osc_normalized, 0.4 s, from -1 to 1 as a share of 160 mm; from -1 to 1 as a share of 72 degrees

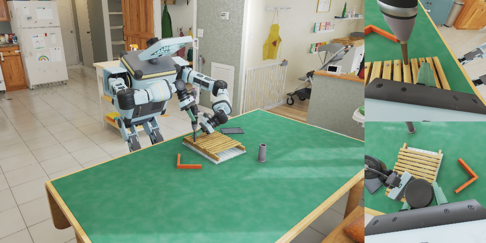R 545 1 202, 47 22 -85, 42 -91 0, 36. L 504 29 60, -32 -79 -53, -92 39 -1, 0. Base. Camera 1716 -1017 804, -73 57 -37, 62 78 0

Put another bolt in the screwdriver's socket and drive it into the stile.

[0.000, 0.000, 0.000, 0.000, 0.000, 0.000, 0.52, 0.000, 0.000, 0.000, 0.000, 0.000, 0.000, 1.00, 0.000, 0.000, 0.000]
